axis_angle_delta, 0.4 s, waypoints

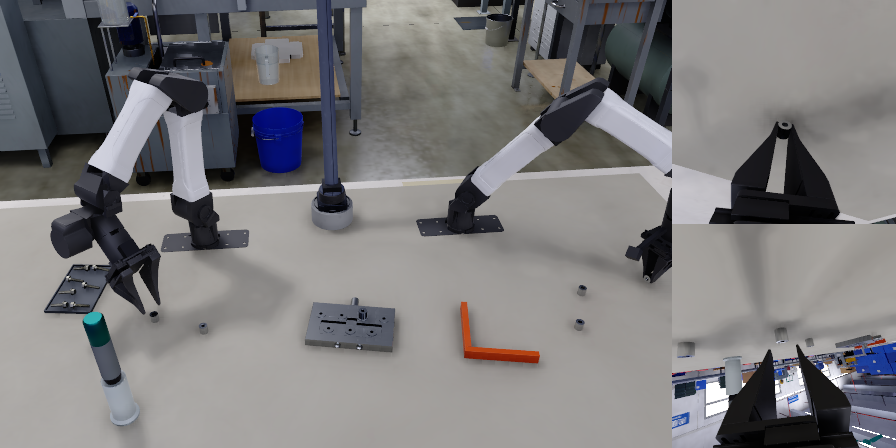R 307 -383 36, 55 52 -66, -68 74 2, 31. L 303 638 21, -3 12 -99, -94 -33 -1, 15. Camera 1211 -80 847, -81 6 -58, 8 100 -1

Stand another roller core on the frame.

right position: 0.0 0.0 0.0; rotation: 0.36 0.91 -0.19 0.3
left position: 1.0 -1.1 2.1; gripper: 1.2
